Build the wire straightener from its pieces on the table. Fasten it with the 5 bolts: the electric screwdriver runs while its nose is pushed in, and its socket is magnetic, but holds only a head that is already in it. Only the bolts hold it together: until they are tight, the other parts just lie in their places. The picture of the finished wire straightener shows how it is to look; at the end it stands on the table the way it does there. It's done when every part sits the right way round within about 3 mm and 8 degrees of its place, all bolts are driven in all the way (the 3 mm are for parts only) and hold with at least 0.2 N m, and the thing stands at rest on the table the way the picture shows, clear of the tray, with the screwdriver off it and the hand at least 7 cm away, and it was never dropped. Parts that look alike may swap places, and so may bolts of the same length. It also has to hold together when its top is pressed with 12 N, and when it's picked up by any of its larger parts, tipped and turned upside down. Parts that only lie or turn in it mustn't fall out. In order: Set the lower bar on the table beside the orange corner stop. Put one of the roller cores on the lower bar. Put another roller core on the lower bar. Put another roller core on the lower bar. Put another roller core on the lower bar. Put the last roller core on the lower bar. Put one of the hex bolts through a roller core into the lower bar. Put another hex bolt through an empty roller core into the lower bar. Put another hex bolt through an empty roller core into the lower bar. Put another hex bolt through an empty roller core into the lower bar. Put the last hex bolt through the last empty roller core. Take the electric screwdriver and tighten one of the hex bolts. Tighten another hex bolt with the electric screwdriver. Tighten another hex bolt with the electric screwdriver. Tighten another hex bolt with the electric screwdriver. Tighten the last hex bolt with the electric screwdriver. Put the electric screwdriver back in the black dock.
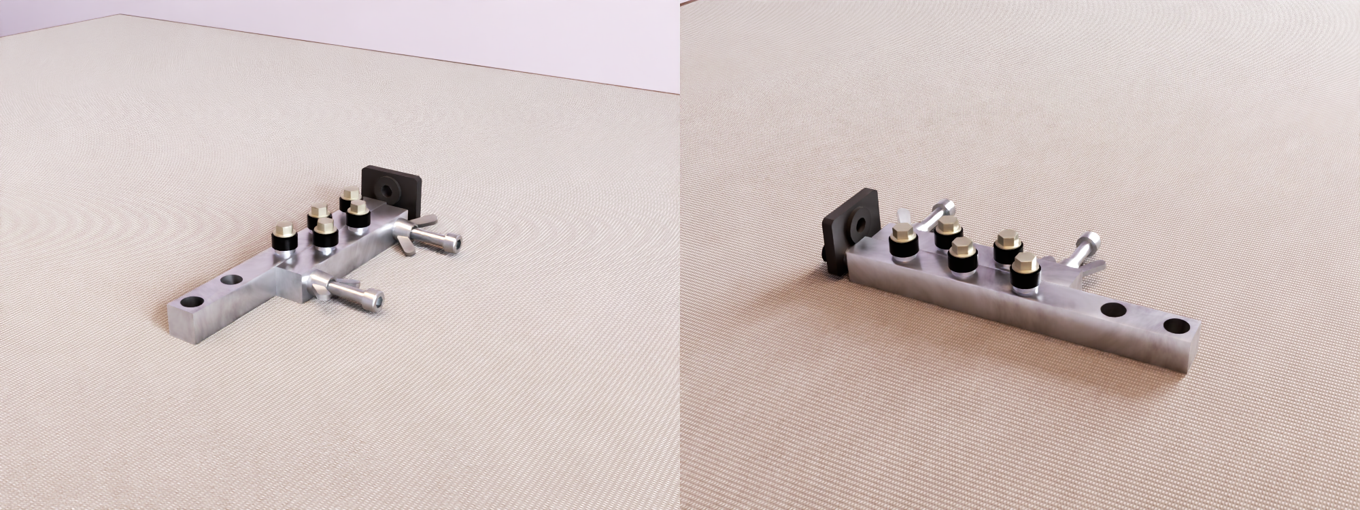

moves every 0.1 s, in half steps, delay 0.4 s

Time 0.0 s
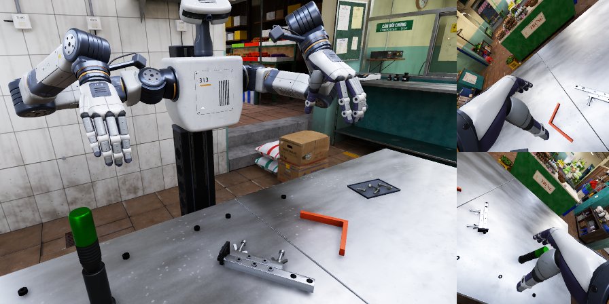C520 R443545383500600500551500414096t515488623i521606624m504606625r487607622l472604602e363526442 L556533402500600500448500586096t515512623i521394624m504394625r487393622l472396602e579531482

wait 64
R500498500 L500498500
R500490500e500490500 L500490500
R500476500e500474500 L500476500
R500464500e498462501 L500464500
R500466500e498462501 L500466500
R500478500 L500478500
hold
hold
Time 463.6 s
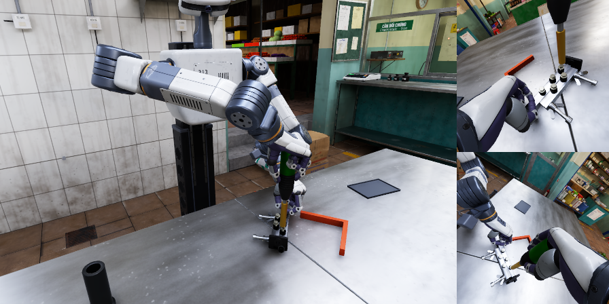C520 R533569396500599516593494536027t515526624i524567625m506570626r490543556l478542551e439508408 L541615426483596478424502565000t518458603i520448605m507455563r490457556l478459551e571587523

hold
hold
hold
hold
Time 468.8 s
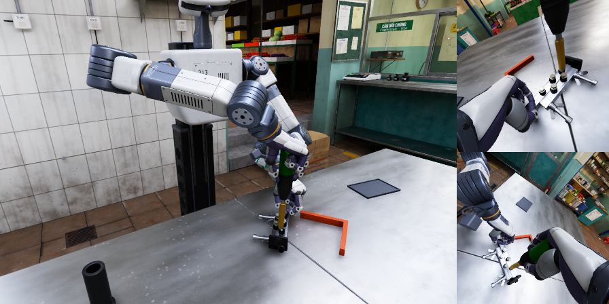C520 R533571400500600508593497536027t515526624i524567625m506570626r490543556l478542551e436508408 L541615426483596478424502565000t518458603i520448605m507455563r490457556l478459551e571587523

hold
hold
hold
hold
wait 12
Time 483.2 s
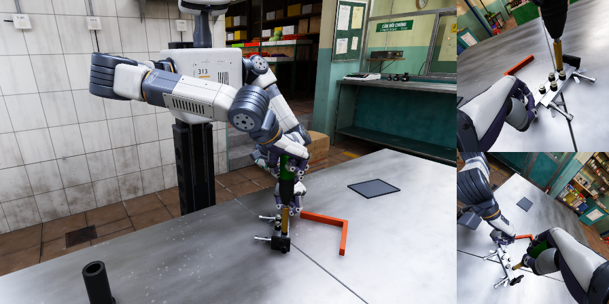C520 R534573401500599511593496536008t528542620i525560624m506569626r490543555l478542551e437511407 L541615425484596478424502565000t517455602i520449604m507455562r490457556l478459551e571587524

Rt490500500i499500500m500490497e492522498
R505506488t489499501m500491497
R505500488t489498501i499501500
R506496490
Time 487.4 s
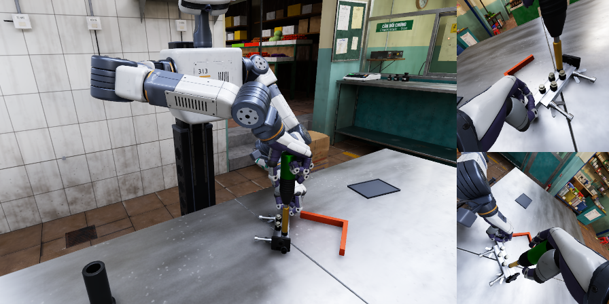C520 R535572399500600502593499535046t515516624i523577626m506577625r490540566l479539559e437512407 L541615425484596478424502565000t517455601i520449604m507455562r490457556l478459551e571586524

R503506496t502525493i499487497m500487496r500500497l501500497
Ri499488498m500489497r500500497
Rt502521494i499487497m500488497l501501498
Ri499487497m500487497r500500497l500500498
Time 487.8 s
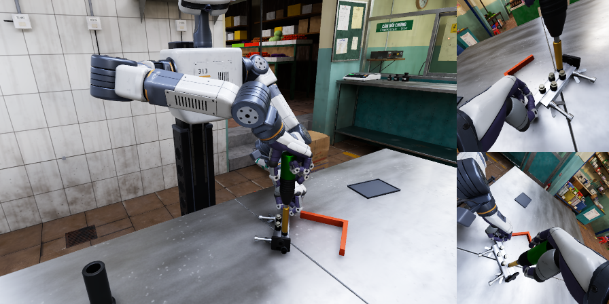C520 R535573399500600502594499535036t516522624i523573625m506574625r490540564l479539558e437512407 L541615425484596478424502565000t517455601i520449604m507455562r490457556l478459551e571586524

Rt502522493l500500498
Rr500501497l500500498
Rm499489496r500501497l500501498
Rl500501498
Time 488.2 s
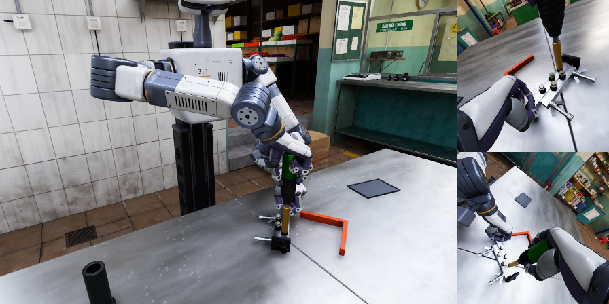C520 R535573399500600502594499535029t516526623i524570625m506571624r490540561l479540555e437512407 L541615425484596478424502565000t518455601i520449604m507455562r490457556l478459551e571586524

Rr500501498
Rl500501499
R503502496r500501499
R503488496r500502499
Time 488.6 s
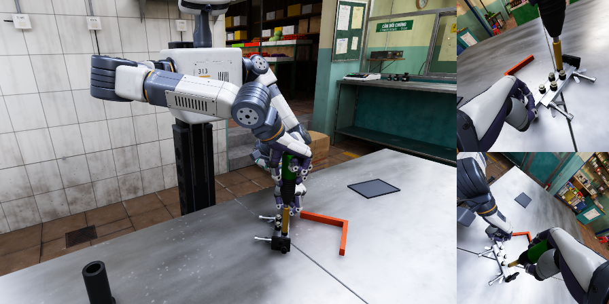C520 R535573399500600502594499535029t516526624i524570625m506570624r490541557l479540552e437512407 L541615425484596478424502565000t518455601i520449604m507455562r490457556l478459551e571586524

R499478498
R488476502503500494500
R474486507506498490500
R468496508508498489500
R474502510507500492500
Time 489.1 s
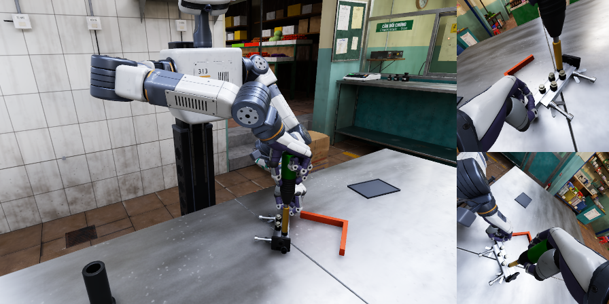C520 R535572399499600502593500535029t516526624i524570625m506570624r490543556l478541551e436511407 L541615425484596478424502565000t517456601i520449604m507455562r490457556l478459551e571587524

R487504505
hold
Ri498488497
hold
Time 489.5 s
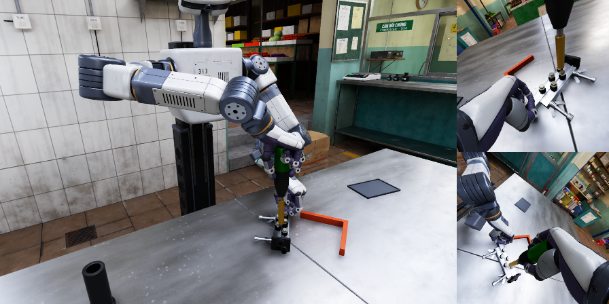C520 R529569401506600506593492536029t516526624i524570625m506570624r490543556l478541551e427512407 L541615425484596478424502565000t517456601i520449604m507455562r490457556l478459551e571586524

hold
L500534504
hold
hold
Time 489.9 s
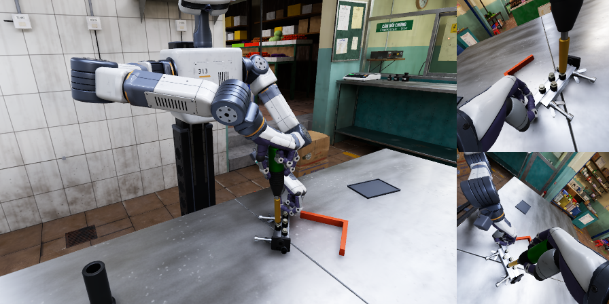C520 R528569402507600507593491536029t516526624i524570625m506570624r490543556l478541551e426513407 L541615425484596478424502565000t518456601i520449604m507455562r490457556l478459551e571586524

hold
hold
hold
hold
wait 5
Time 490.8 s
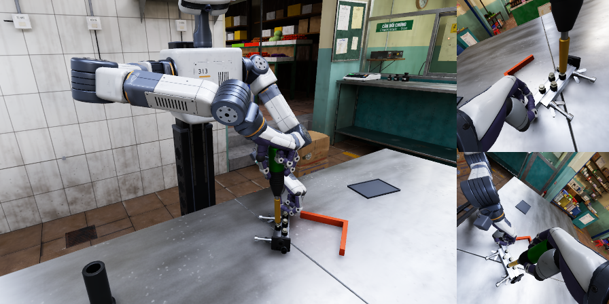C520 R528569402507600507593491536029t516526624i523570625m506570624r490543556l478541551e426513407 L541615425484596478424502565000t518456601i520449604m507455562r490457556l478459551e571586524

hold
hold
hold
hold
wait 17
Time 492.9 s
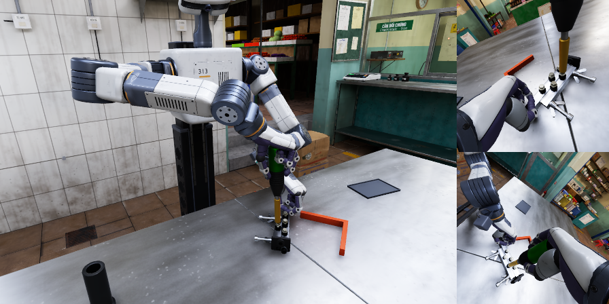C520 R528569402507600507593491536029t516526624i523570625m506570624r490543556l478541551e426513407 L541615425484596478424502565000t518456601i520449604m507455562r490457556l478459551e571586524

hold
hold
hold
hold
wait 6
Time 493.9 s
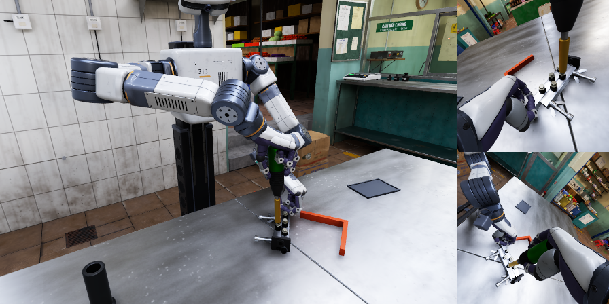C520 R528569402507600507593491536029t516526624i523570625m506570624r490543556l478541551e426513407 L541615425484596478424502565000t518456601i520449604m507455562r490457556l478459551e571586524

hold
hold
Rt501523493
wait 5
Rt503523492
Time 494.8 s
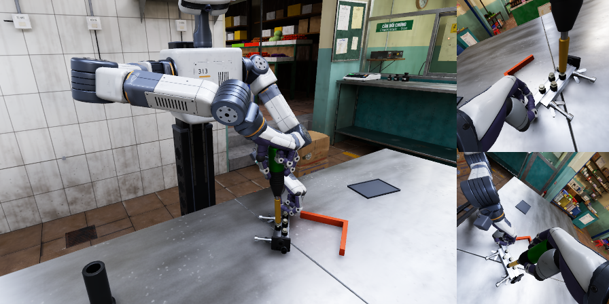C520 R528569402507600507593491536029t515526624i523569625m506570624r490543556l478541551e426513407 L541615425484596478424502565000t518456601i520449604m507455562r490457556l478459551e571586524

hold
hold
hold
hold
Rt502523493
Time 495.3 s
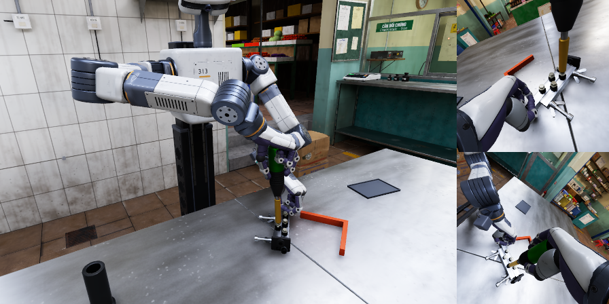C520 R528569402507600507593491536029t515526624i523569625m506570624r490543556l478541551e426513407 L541615425484596478424502565000t518456601i520449604m507455562r490457556l478459551e571586524

hold
hold
hold
hold
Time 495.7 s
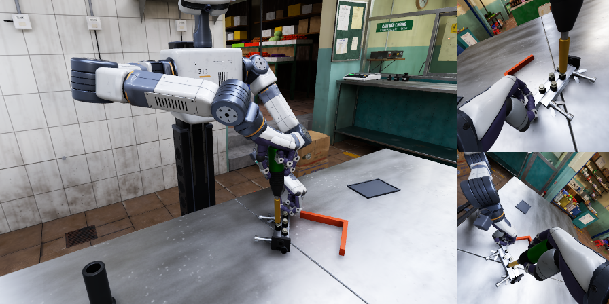C520 R528569402507600507593491536029t516526624i523570625m506570624r490543556l478541551e426513407 L541615425484596478424502565000t518456601i520449604m507455562r490457556l478459551e571586524

hold
hold
hold
hold
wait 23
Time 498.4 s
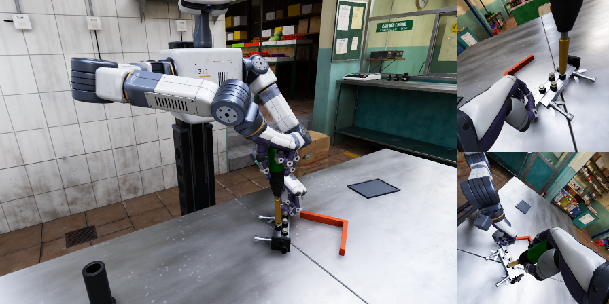C520 R528569402507600507593491536029t516526624i523570625m506570624r490543556l478541551e426513407 L541615425484596478424502565000t518456601i520449604m507455562r490457556l478459551e571586524

hold
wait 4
Rm501489497
hold
hold
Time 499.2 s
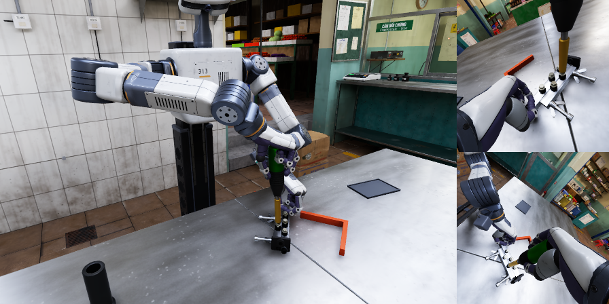C520 R528569402507600507593491536029t516526624i523570625m506570624r490543556l478541551e426513407 L541615425484596478424502565000t518456601i520449604m507455562r490457556l478459551e571586524

hold
Rm499489496
hold
hold
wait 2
